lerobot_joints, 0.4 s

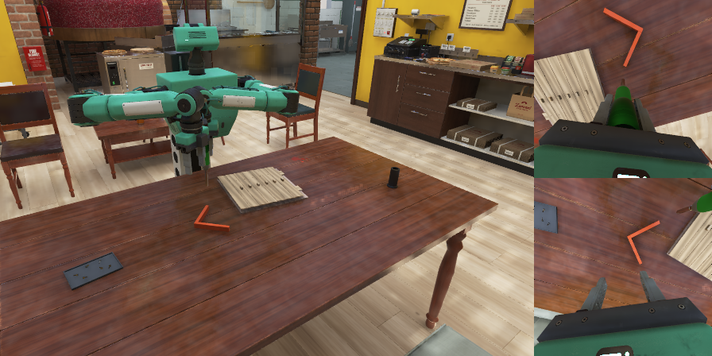R joints 107 45 -94 90 -78 98 15, 633 -278 271, 0 0 -100, -50 87 0, 60. L joints 95 -4 -80 91 95 -99 65, 456 -168 233, -1 0 -100, -51 -86 0, 37. Torso joints 546. Base. Camera 1614 -662 747, -74 50 -45, 55 83 1
{"right_j1.pos": 106.9, "right_j2.pos": 45.1, "right_j3.pos": -94.4, "right_j4.pos": 89.8, "right_j5.pos": -78.4, "right_j6.pos": 97.5, "right_j7.pos": 15.0, "right_grip.pos": 55, "left_j1.pos": 94.9, "left_j2.pos": -4.1, "left_j3.pos": -80.3, "left_j4.pos": 90.6, "left_j5.pos": 95.0, "left_j6.pos": -99.2, "left_j7.pos": 64.8, "left_grip.pos": 34, "t1.pos": 545.9, "forward.pos": 0.0, "left.pos": 0.0, "turn_left.pos": 0.0}

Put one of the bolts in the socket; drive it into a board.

{"right_j1.pos": 106.9, "right_j2.pos": 45.1, "right_j3.pos": -94.4, "right_j4.pos": 89.8, "right_j5.pos": -78.4, "right_j6.pos": 97.5, "right_j7.pos": 15.0, "right_grip.pos": 55, "left_j1.pos": 94.9, "left_j2.pos": -4.1, "left_j3.pos": -80.2, "left_j4.pos": 90.6, "left_j5.pos": 95.1, "left_j6.pos": -99.2, "left_j7.pos": 64.9, "left_grip.pos": 0, "t1.pos": 546.0, "forward.pos": 4.1, "left.pos": -15.2, "turn_left.pos": 1.1}
